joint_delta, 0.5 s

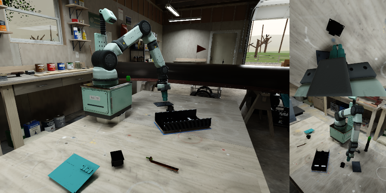R joints -72 51 -16 109 10 19 84, 266 349 76, 16 -5 -99, -53 -85 -4, 6. Camera 613 -800 418, -40 88 -26, 91 42 1

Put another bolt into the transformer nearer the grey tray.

R361584373486469507579494
